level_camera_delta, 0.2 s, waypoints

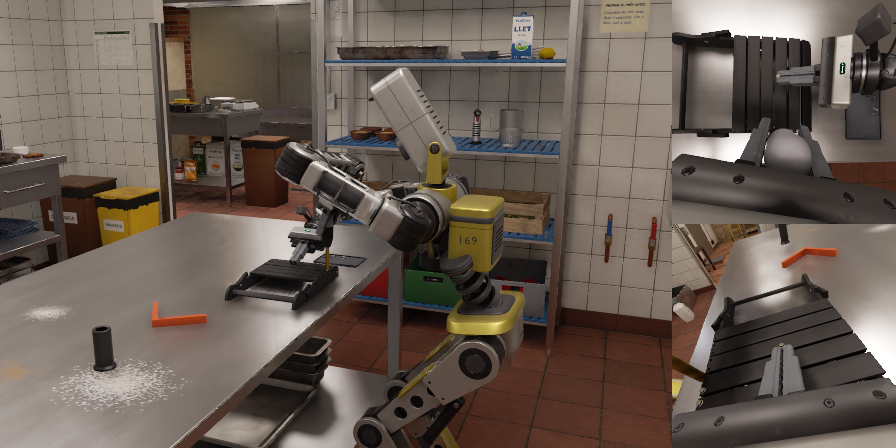R -126 596 1953, -39 47 -79, -89 0 45, 2. L -36 491 1907, -36 90 23, 55 0 83, 34. Base. Camera 653, 0 24 97, 100 1 0

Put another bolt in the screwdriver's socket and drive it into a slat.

R500504501500500500498 L499506500500500500490 B500500500
